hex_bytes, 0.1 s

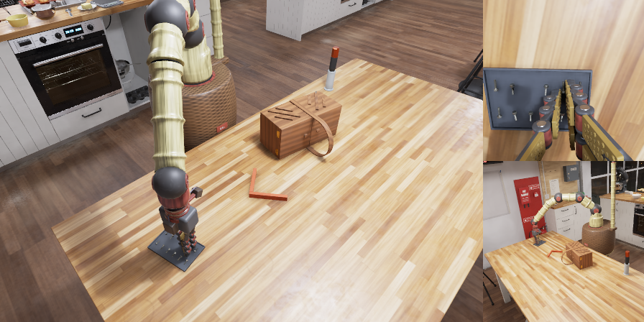R -181 805 518, 0 100 1, 87 1 -49, 6. Base. Camera 1587, -2 67 74, 100 2 0

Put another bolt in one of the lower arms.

80680B7DA800800800F4D800800800
